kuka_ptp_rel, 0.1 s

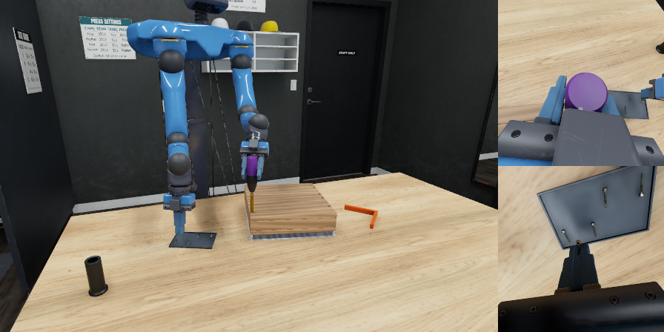R joints 32 18 79 -4 -88 22, 500 -495 819, 10 -14 -99, 81 58 0, 2. L joints -38 44 54 17 -50 -22, 646 -298 1000, 44 -64 -63, -82 -57 0, 41. Torso joints 704. Base. Camera 1286 -963 1317, -67 68 -30, 72 70 -1

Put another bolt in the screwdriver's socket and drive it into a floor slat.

R: PTP_REL {A1 -0.02, A2 -0.03, A3 0.10, A4 0.38, A5 -0.28, A6 0.56}
R: GRIP(3.3)
L: GRIP(30.9)
